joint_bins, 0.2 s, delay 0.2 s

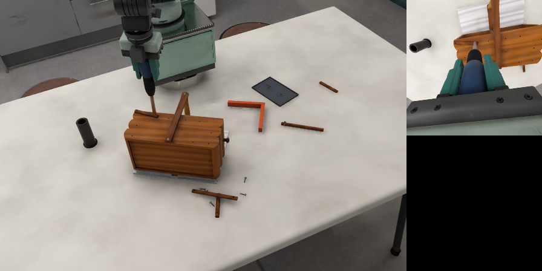R joints 13 20 -10 108 1 59 10, 380 -188 320, -13 1 -99, 55 83 -6, 35. Camera 1240 -337 920, -67 22 -70, 39 92 -8

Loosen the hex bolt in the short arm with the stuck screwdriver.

127 128 128 129 127 127 130 1
